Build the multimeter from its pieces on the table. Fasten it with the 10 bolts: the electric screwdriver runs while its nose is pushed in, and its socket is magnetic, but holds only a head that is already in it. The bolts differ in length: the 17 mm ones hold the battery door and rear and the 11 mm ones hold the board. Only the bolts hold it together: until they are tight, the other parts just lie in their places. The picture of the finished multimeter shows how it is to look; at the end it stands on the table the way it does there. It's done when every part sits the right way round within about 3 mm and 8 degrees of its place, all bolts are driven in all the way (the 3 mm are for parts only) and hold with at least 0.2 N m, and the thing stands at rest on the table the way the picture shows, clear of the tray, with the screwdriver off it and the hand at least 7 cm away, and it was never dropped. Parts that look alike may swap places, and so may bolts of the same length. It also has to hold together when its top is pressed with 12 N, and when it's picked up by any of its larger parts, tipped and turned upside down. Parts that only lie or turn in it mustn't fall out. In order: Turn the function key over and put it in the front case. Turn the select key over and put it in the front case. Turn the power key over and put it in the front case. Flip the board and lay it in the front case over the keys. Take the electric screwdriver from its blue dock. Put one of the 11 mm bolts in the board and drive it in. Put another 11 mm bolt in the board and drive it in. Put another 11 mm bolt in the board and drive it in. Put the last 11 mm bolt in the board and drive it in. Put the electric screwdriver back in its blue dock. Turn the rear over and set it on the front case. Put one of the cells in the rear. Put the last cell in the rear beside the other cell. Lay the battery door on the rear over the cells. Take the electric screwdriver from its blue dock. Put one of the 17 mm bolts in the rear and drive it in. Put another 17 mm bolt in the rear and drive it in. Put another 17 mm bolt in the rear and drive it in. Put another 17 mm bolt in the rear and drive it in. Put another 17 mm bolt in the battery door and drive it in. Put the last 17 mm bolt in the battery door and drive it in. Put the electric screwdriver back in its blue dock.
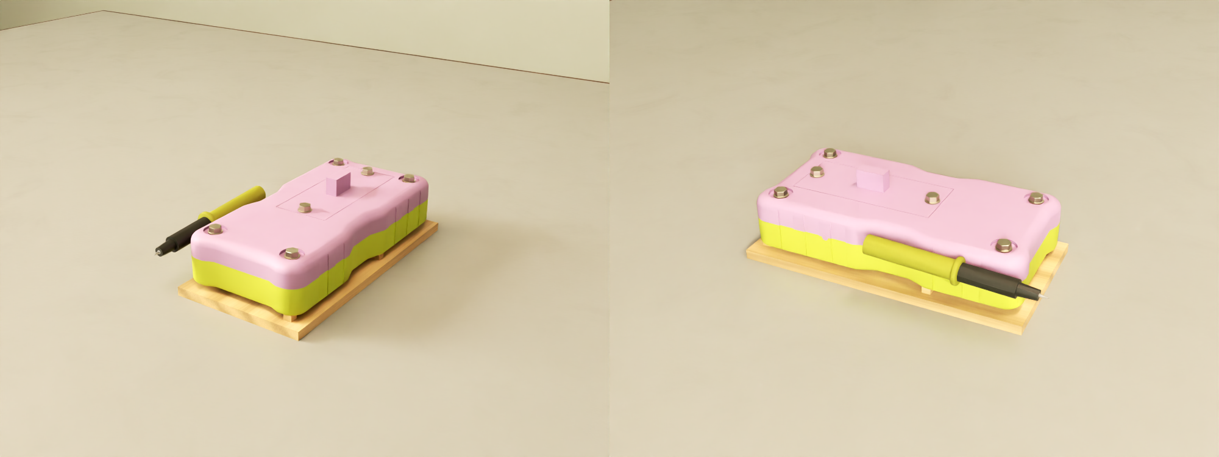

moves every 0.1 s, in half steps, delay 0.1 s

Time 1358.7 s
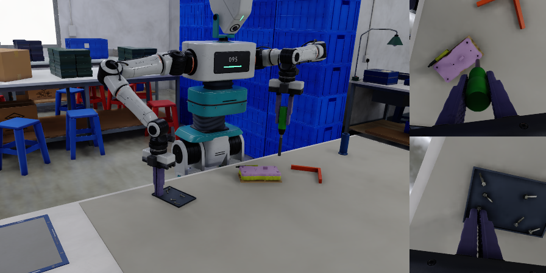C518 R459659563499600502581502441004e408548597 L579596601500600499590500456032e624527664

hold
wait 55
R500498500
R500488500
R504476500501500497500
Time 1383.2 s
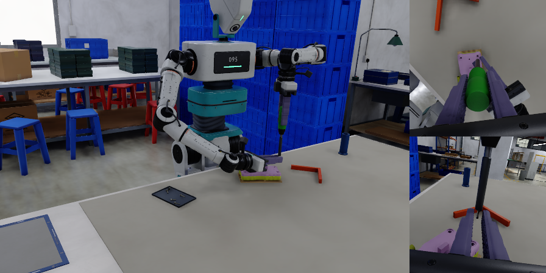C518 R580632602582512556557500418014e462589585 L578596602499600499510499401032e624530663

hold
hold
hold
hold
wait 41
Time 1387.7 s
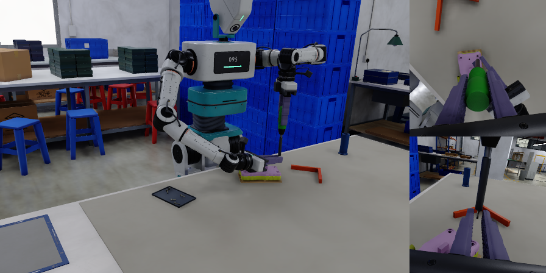C518 R580632602582512556557500418014e462589585 L578596602499600499510499401032e624530663

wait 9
R495500498
R486500492
R473500484498498501494
R458502479497494503500 L498500501
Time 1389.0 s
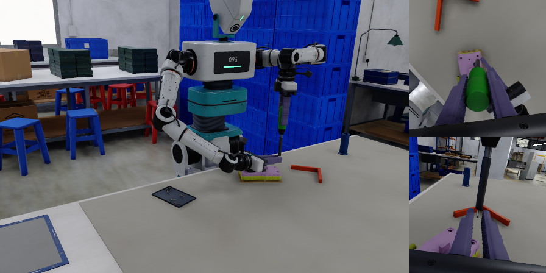C518 R579632601582512556557500418014e461589585 L578596602499600499510499401032e624530663

R438508476492486512500 L498510501
R417516478484476521500 L501526502
R404520478477468525500 L503538501
R398522478474464527500e486434467 L501544502
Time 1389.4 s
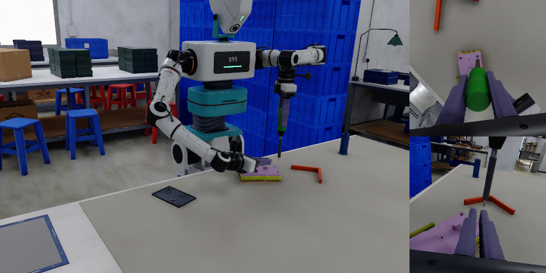C518 R566634597574523563565499424007e455582582 L578599603499600499510499400032e624532663

R395524475471464526500 L500540500e503514501
R394524473469464524500 L501532502
R394522473466462523500 L498518501
R395520471465462521500 L501506502
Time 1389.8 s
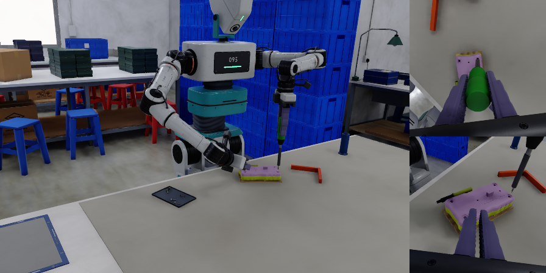C518 R544639592550550571582499443007e451569576 L578608603499600499510499401032e625535663

R396520468465462520500 L500500500
R396520468463462516500 L500498500
R396520468462462512500e466458500
R396518466463464509500
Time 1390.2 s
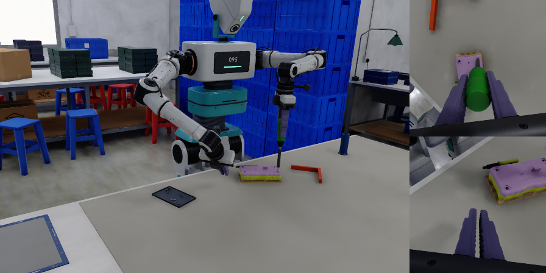C518 R521644587522573564595500468007e446560574 L578609603499600499510499401032e625536663

R397518464462464508500
R399518463462464506500
R402516462461464504500
R404514459460464502500
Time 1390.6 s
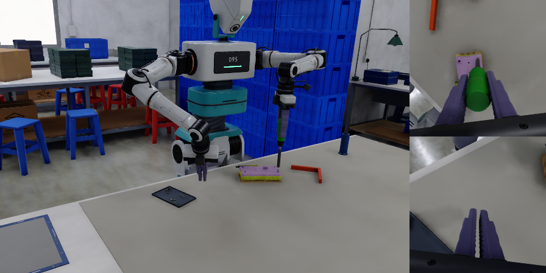C518 R498648580502590543600500495007e434553577 L578609603499600499510500401032e625536663

R404514459461464498500
R406514460462464495500
R417512467467468493500
R437510474474476495500
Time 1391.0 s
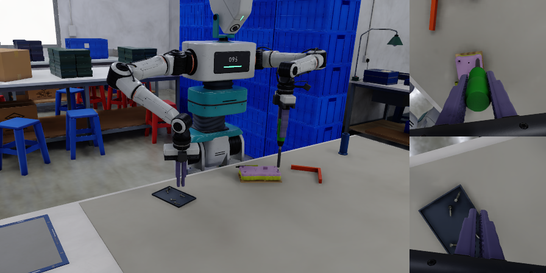C518 R476652571495599514598501522007e417548587 L578609603499600499510500401032e625536663

R462506484483484496500
R485502493
hold
hold
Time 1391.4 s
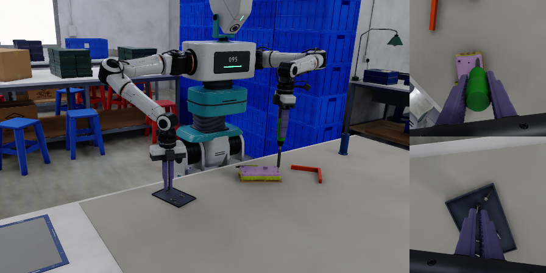C518 R466653568498600500594501534007e409546595 L578609603499600499510499401032e625536663

hold
hold
hold
hold
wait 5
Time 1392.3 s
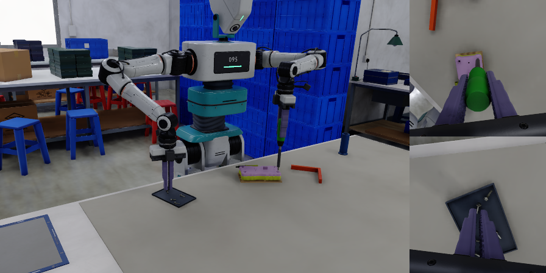C518 R466653568498600501594502534007e409547595 L578609603499600499510499401032e625536663

hold
hold
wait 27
L500500500
L500502500
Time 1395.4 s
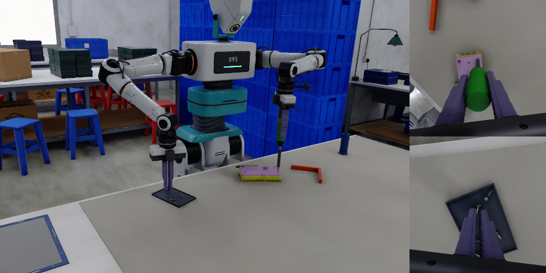C518 R466653568498600501594502534007e409547595 L578609603499600499510499401032e625536663

L500502500
L497504499
L497504499
L500504500
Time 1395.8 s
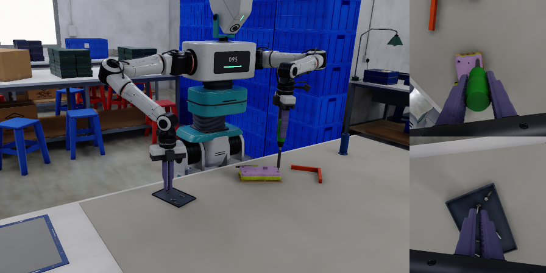C518 R466653568498600501594502534007e409547595 L578610603499600499510499401032e625536663

L500502500
L500502500
L500502500
L500502500
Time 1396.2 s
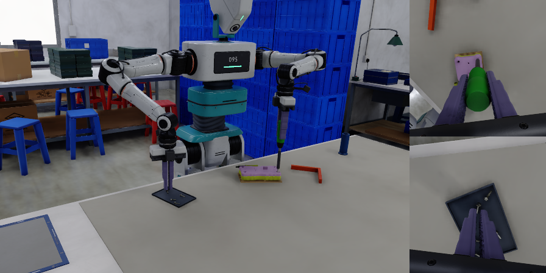C518 R466653568498600501594502534007e409547595 L578611603499600499510499401032e625537663

hold
hold
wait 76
R500502500
R500508500
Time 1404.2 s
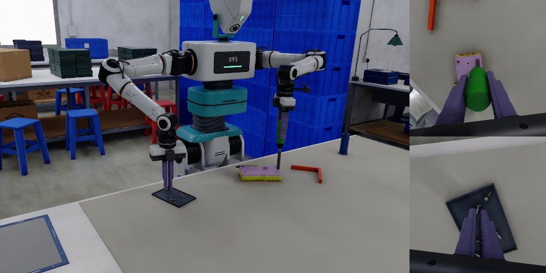C518 R466653568498600501594502534007e409547595 L578611603499600499510500401032e625537663

R498514501
R498518501
R500518500
R500514500
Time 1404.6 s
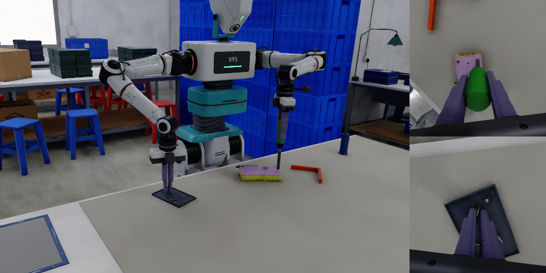C518 R466657568498600501594502534007e410547594 L578611603499600499510499401032e625537663

R500510500
hold
hold
hold
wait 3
